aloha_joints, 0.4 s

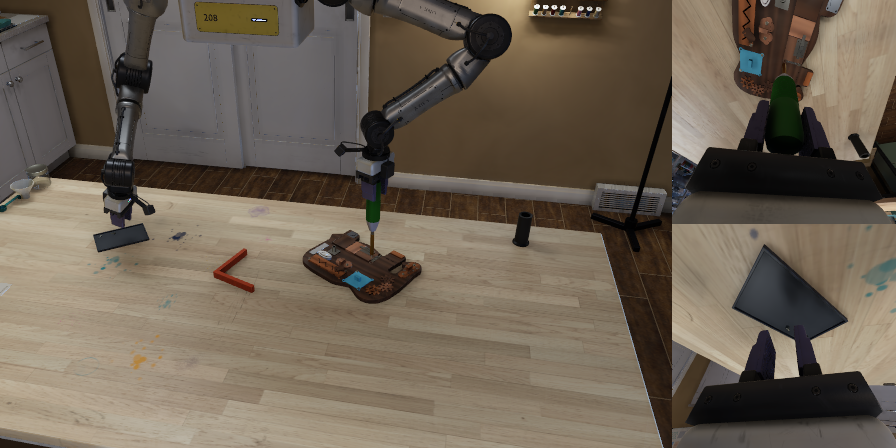R joints -27 28 -13 93 8 -71 113, 151 -388 830, -13 -24 -96, 99 -7 -12, 26. L joints -5 76 -64 129 25 -56 -48, 144 356 1001, 0 -1 -100, -89 46 0, 37. Torso joints 717. Base. Camera 1520 552 1780, -83 -18 -53, -21 98 0
[-0.082, 1.333, -1.123, 2.257, 0.434, -0.980, -0.843, 0.39, -0.478, 0.485, -0.222, 1.624, 0.140, -1.248, 1.968, 0.28, 0.717, 0.000, 0.000, 0.000]

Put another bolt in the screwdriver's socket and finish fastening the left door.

[-0.082, 1.335, -1.123, 2.259, 0.435, -0.980, -0.842, 0.00, -0.511, 0.488, -0.167, 1.535, -0.017, -1.108, 2.068, 0.28, 0.717, 0.000, 0.000, 0.000]
